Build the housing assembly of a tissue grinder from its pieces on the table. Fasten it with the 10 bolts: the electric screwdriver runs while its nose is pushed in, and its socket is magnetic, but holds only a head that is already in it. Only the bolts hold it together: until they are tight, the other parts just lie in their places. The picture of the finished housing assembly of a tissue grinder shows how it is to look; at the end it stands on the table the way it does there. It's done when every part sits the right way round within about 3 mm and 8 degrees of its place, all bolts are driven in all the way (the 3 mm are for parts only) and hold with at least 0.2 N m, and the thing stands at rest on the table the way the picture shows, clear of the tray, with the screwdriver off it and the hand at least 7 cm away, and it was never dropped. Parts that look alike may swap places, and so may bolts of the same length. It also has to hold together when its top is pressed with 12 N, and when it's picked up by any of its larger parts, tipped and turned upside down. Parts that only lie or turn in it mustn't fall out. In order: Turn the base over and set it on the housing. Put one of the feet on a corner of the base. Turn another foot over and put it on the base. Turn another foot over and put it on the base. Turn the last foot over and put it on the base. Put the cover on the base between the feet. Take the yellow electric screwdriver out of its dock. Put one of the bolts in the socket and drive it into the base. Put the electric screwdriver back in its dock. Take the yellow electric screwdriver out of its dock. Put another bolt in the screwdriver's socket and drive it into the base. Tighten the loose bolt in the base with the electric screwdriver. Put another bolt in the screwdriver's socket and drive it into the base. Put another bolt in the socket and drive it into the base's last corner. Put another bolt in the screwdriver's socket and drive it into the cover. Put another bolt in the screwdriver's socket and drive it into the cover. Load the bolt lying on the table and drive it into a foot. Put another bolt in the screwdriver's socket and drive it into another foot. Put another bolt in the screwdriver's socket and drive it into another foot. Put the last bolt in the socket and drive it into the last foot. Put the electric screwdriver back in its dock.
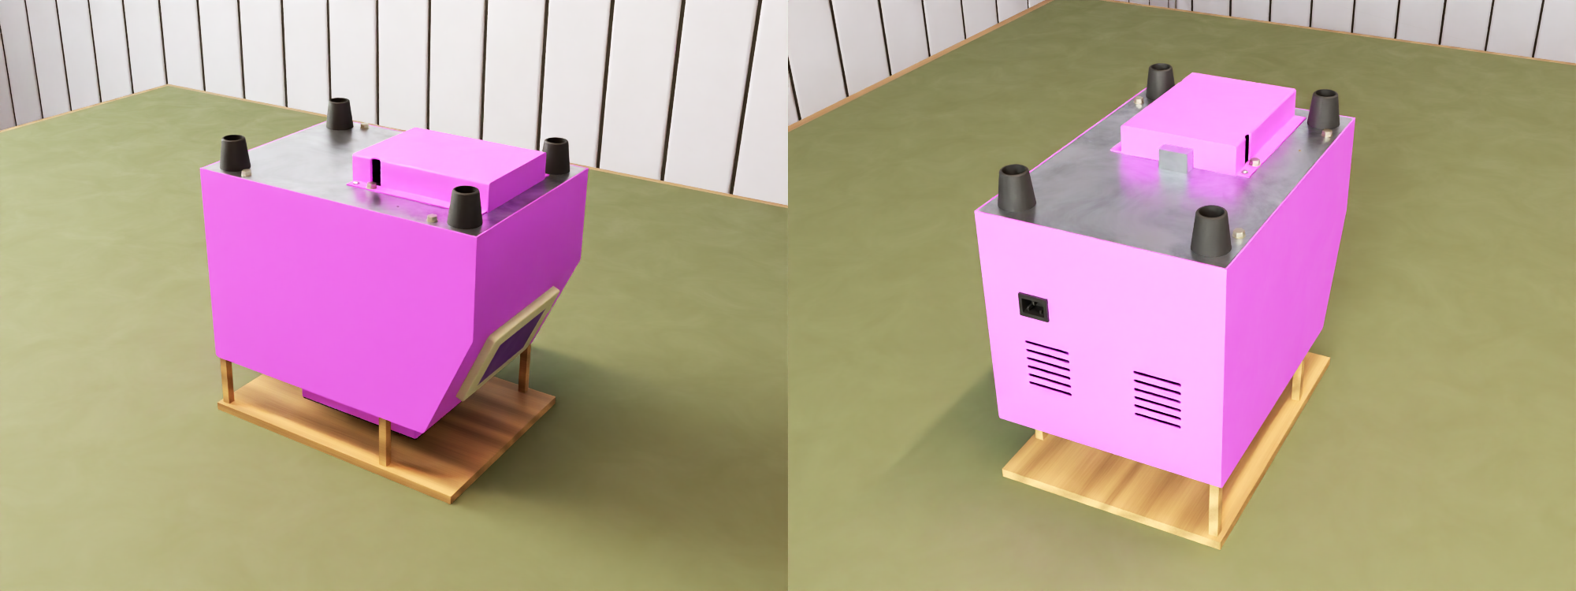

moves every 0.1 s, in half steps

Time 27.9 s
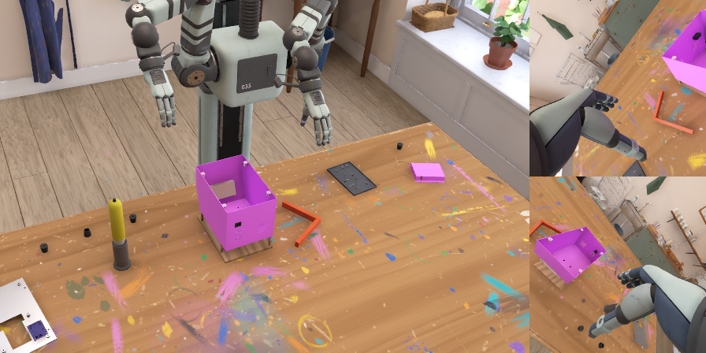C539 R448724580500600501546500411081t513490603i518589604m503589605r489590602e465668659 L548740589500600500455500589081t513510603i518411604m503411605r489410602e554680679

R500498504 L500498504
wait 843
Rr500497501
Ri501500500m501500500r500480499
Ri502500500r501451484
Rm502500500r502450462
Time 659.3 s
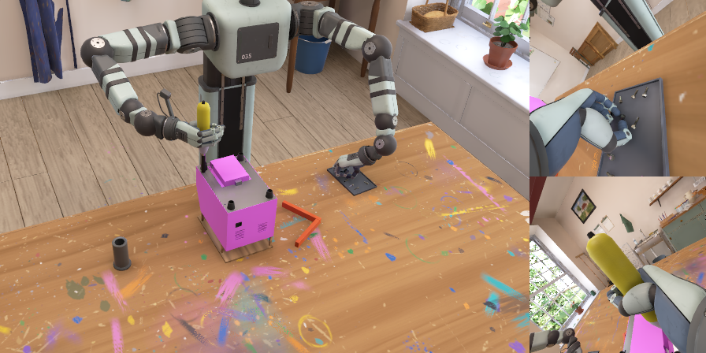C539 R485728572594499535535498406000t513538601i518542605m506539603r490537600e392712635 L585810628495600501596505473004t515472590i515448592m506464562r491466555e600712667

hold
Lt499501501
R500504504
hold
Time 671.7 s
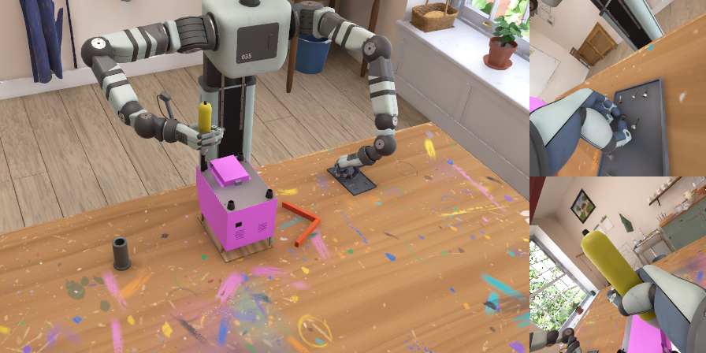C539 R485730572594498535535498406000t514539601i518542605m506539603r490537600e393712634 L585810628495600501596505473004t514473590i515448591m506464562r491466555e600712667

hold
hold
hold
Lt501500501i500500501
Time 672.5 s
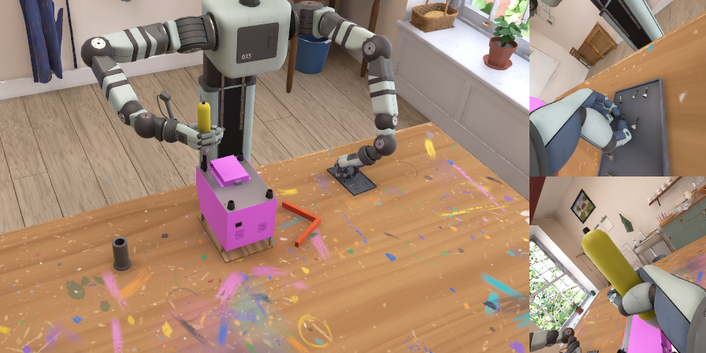C539 R485730572594498535535498406000t514539601i518542605m506539603r490537600e393712634 L585810628495600501596505473003t514472590i515448592m506464562r491466555e600712667

hold
hold
Li499500500
Lt500501500
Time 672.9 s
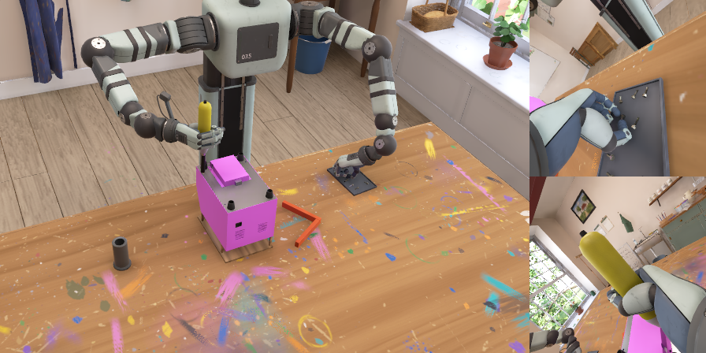C539 R485730572594498535535498406000t514539601i518542605m506539603r490537600e393712634 L585810628495600501596505473003t515472590i515449592m506464562r491466555e600712667

hold
hold
Li499500501
R500506504 Lt500501501
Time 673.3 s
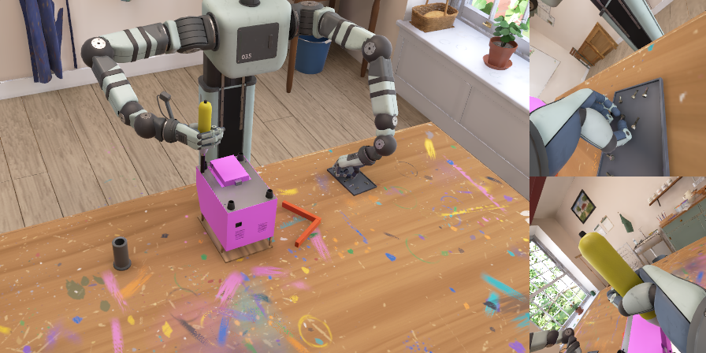C539 R485730572594498535535498406000t514539601i518542605m506539603r490537600e393712634 L585810628495600501596506473003t515472590i515449591m506464562r491466555e600712667

R501508506
hold
hold
R498506502
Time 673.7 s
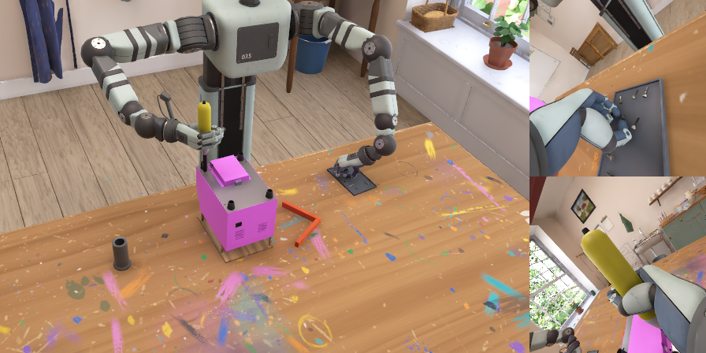C539 R485730572594498535535498406000t514539601i518542605m506539603r490537600e393712634 L585810628494600501596506473003t515472590i515449592m506464562r491466555e600712667

hold
hold
hold
hold
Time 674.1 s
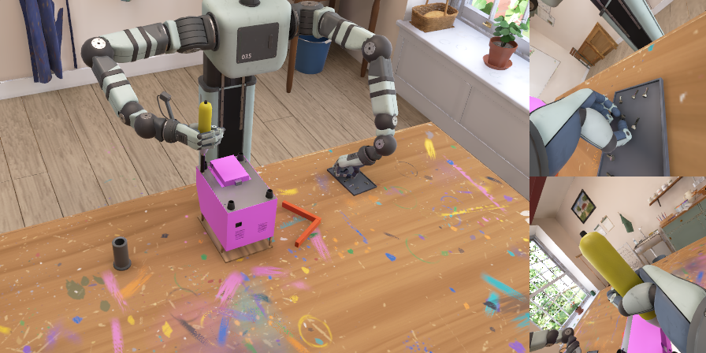C539 R485730572594499535535498406000t514539601i518542605m506539603r490537600e393712634 L585810628494600501596506473003t515472590i515449592m506464562r491466555e600712667

Li499499500
hold
hold
hold
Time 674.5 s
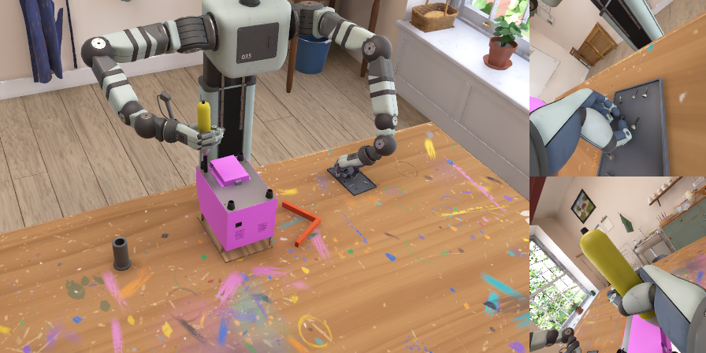C539 R485730572594499535535498406000t514539601i518542605m506539603r490537600e393712634 L585810628495600501596505473003t515472590i515449592m506464562r491466555e600712667

hold
hold
Lt499501501
hold
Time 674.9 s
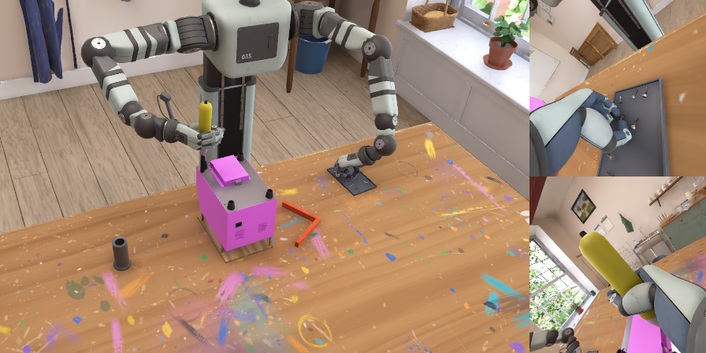C539 R485730572594499535535498406000t514539601i518542605m506539603r490537600e393712634 L585810628495600501596505473003t515472590i515448591m506464562r491466555e600712667

hold
hold
Lt500502501
hold
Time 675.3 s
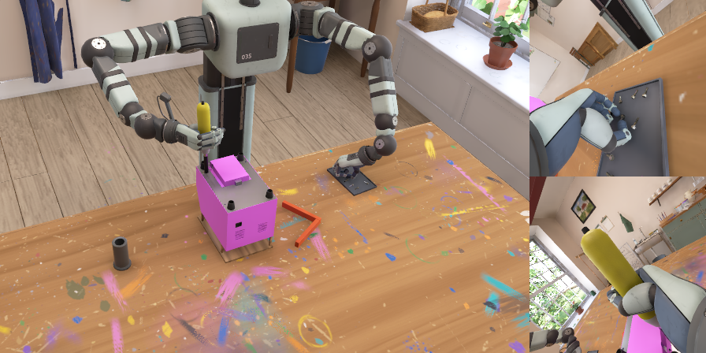C539 R485731572594498535535498406000t514539601i518542605m506539603r490537600e393712634 L585810628495600501596505473003t515472590i515448592m506464562r491466555e600712667

hold
Li499500501
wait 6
R500506504
hold
hold
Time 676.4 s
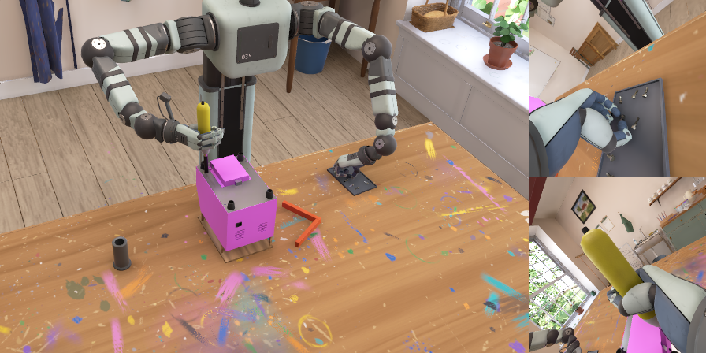C539 R485731572594498535535498406000t514539601i518542605m506539603r490537600e393712634 L585810628494600501596506473004t515473590i515449592m506464562r491466555e600712667

R500506502
hold
hold
Ri497477487 Li499499501
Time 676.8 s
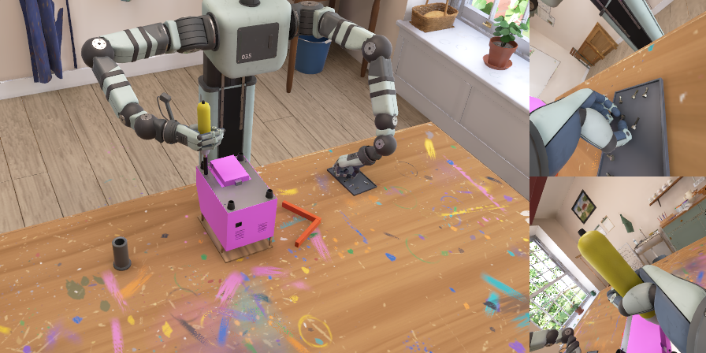C539 R485731572594498535535497406000t513539601i518542605m506539603r490537600e393712633 L585810628494600501596506473004t515473590i515449592m506464562r491466555e600712667

Rt502524486
hold
hold
Ri497478488 Li499499500
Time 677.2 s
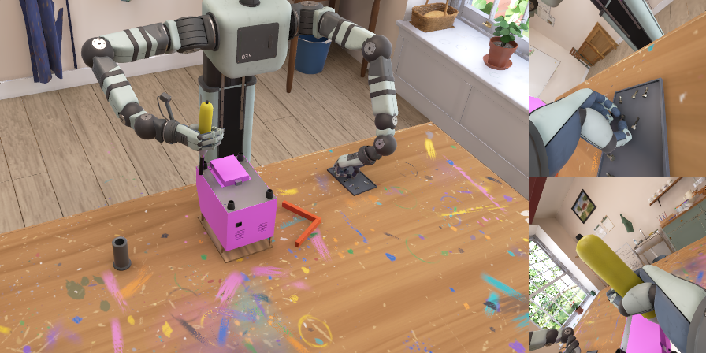C539 R485731572594499535535498406000t514539601i518542605m506539603r490537600e393712633 L585810628495600501596505473004t515473590i515449592m506464562r491466555e600712667

hold
hold
Ri497477487
Lt499501501
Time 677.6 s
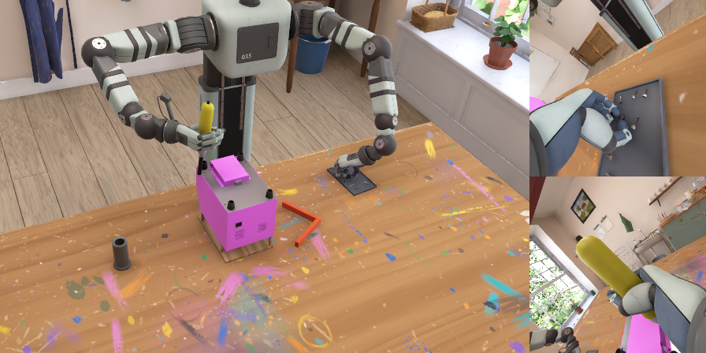C539 R485731572594499535535498406000t514539601i518542605m506539603r490537600e393712634 L585810628495600501596505473004t515473590i515448592m506464562r491466555e600712667

hold
hold
hold
hold
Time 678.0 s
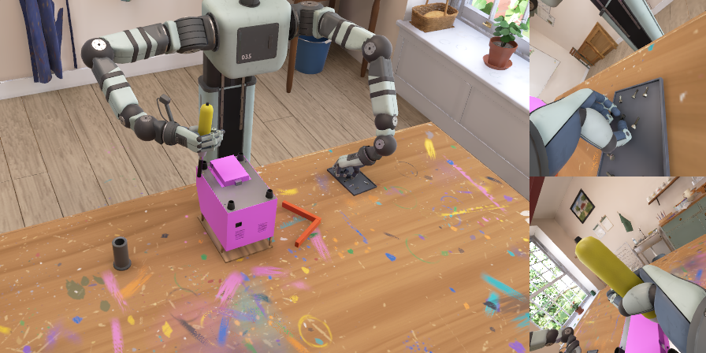C539 R485732572594498535535499406000t513539601i518542605m506539603r490537600e393712633 L585810628495600501596505473004t514472590i515448592m506464562r491466555e600711667

hold
Li500500501
hold
hold
Lt500501500
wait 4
R500492504
R500488504
R502488504
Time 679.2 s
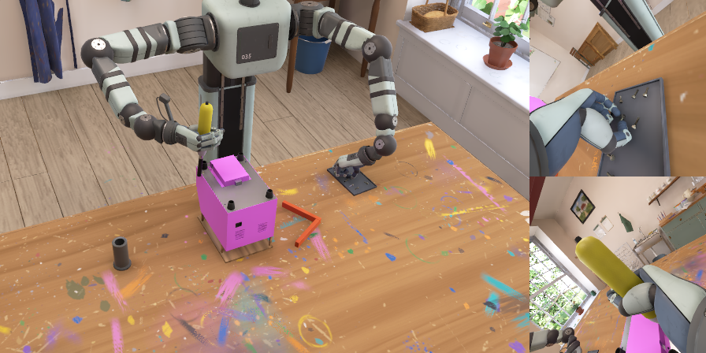C539 R485731572594498535535499406000t513539601i518542605m506539603r490537600e393712634 L585810628494600501596506473004t514473590i515449592m506464562r491466555e600712667

R502488504 Li499499500
Lt501500500
hold
hold
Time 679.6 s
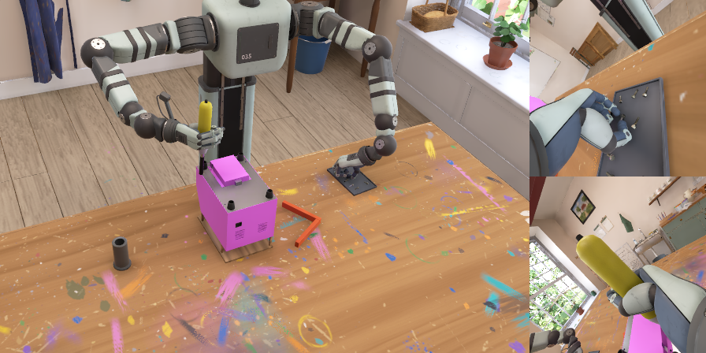C539 R485730572594497535535498406000t513539601i518542605m506539603r490537600e393712634 L585810628494600501596506473004t514473590i515448591m506464562r491466555e600712667

Lt500500501
hold
Lt500498500i500503499m500500499
Lt501495498i501505498m500500497r500500497
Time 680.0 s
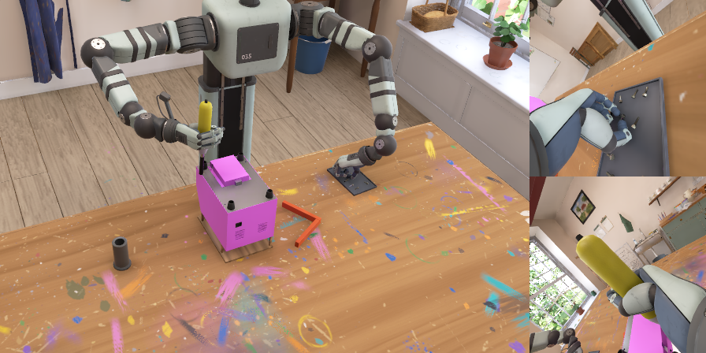C539 R485730572594497535535498406000t513539601i518542605m506539603r490537600e393712634 L585810628495600501596505473003t515472590i515449591m506464562r491466555e600712667

Li501506498
Ri497477487 L500498504t500502501i500498501m499500501r500500501
L500494502
L502486502m500500502
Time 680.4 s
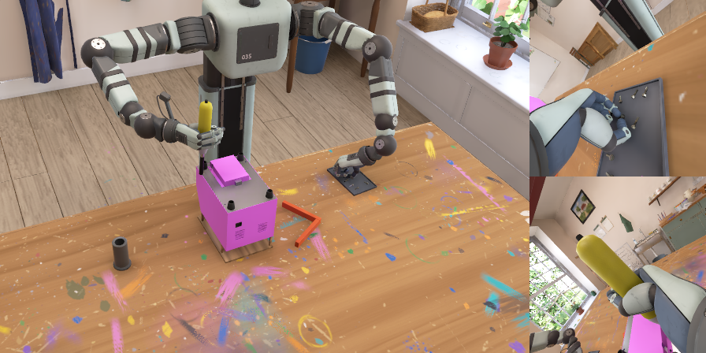C539 R485730572594498535535499406000t513539601i518542605m506539603r490537600e393712634 L585810628495600501596505473001t515471590i515450591m505464561r491466555e600711667

L500478504
L500472504
L500472502
L500476502
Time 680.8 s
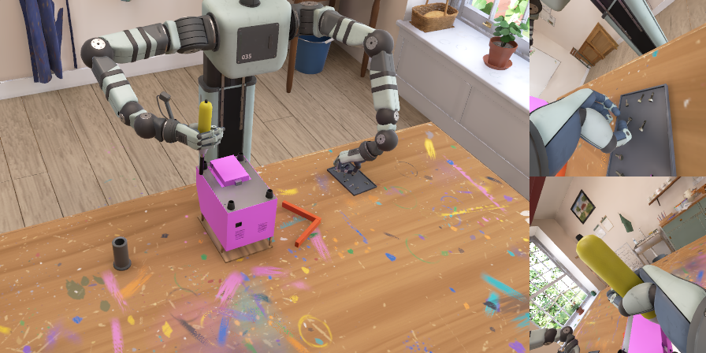C539 R485730572594498535535499406000t513539601i518542605m506539603r490537600e393712634 L585805628495600501596505473004t515473590i515449591m505464562r491466555e600707668

L500482502
L500488502
hold
hold
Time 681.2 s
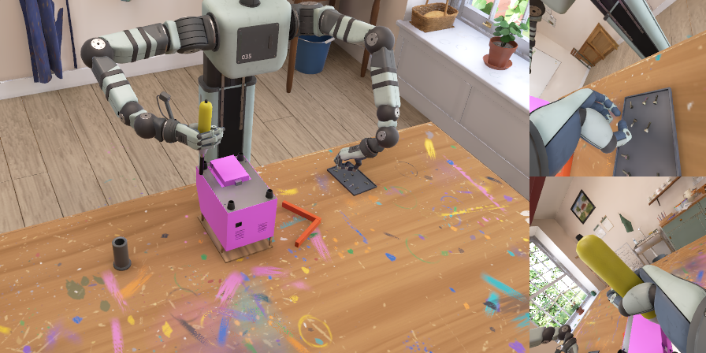C539 R485730572594498535535499406000t513539601i518542605m506539603r490537600e393712634 L585802628495600501596505473004t515473590i515449591m505464562r491466555e600705668

hold
hold
hold
hold
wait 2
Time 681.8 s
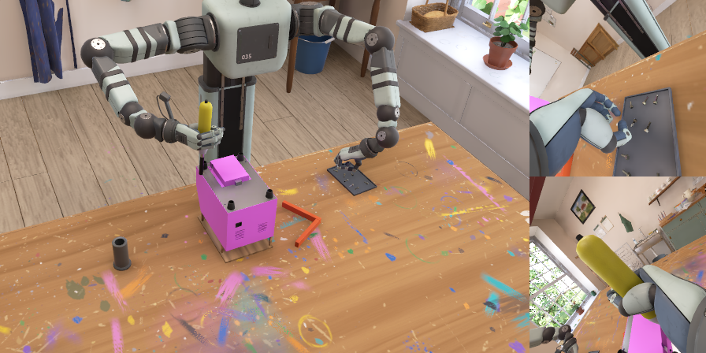C539 R485730572594497535535499406000t513539601i518542605m506539603r490537600e393712634 L585802628495600501596505473004t515473590i515449591m505464562r491466555e600705668

hold
hold
hold
Rt503524486
Ri497476486
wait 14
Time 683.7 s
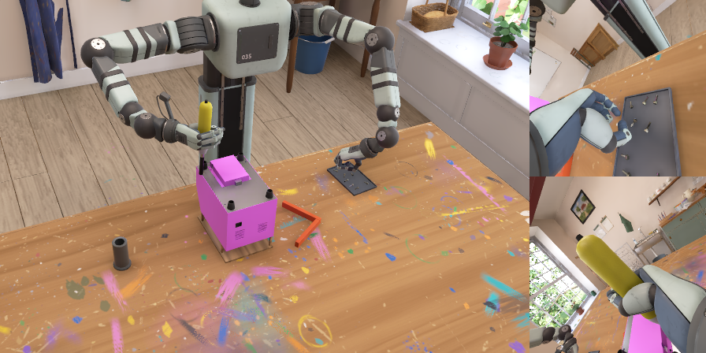C539 R485730572594497535535499406000t513539601i518542605m506539603r490537600e393712634 L585802628495600501596505473004t515473590i515449591m505464562r491466555e600705668

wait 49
Ri497475485
hold
Rt503524487
hold
hold
hold
hold
hold
hold
Rt503524486
hold
hold
hold
hold
hold
hold
hold
hold
hold
hold
hold
hold
hold
hold
hold
hold
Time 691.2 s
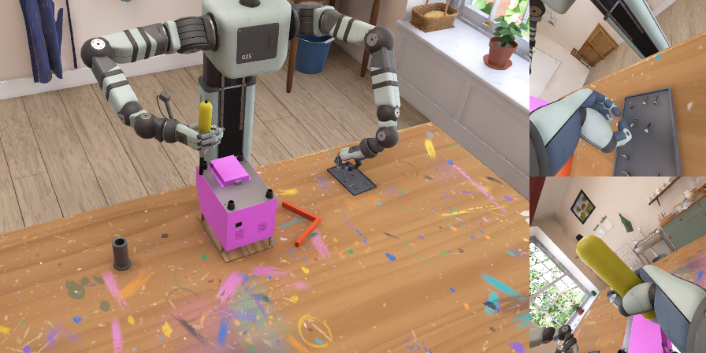C539 R485730572594497535535499406000t513538601i518542605m506539603r490537600e393712634 L585802628495600501596505473004t515473590i515449591m505464562r491466555e600705668

hold
hold
hold
hold
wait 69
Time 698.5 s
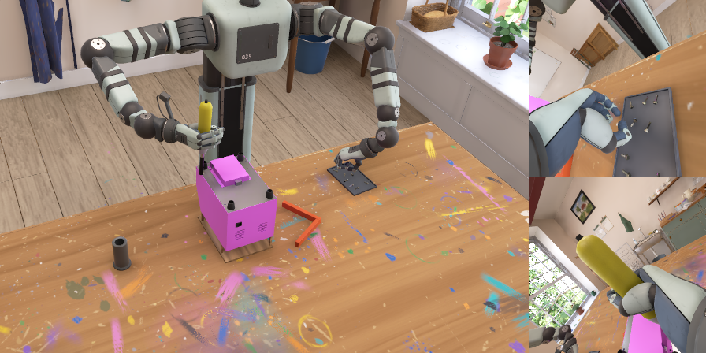C539 R485730572594497535535499406000t513538601i518542605m506539603r490537600e393712634 L585802628495600501596505473004t515473590i515449591m505464562r491466555e600705668

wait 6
Ri497475484
hold
Ri497475485
R500494504
R500490504
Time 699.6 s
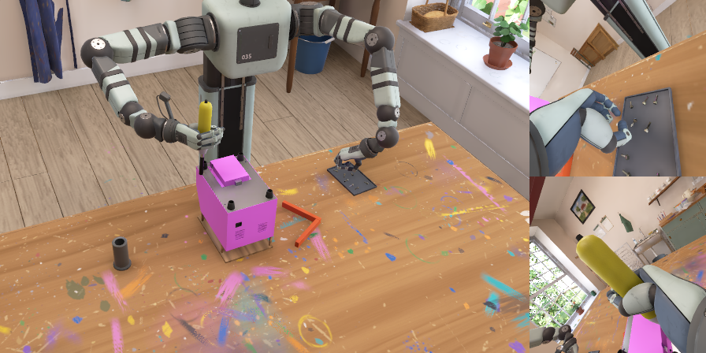C539 R485730571594497535535499406000t513538601i518542605m506539603r490537600e393712634 L585802628495600501596505473004t515473590i515449591m505464562r491466555e600705668

R500482504
R500474504
R500466504
R500456504
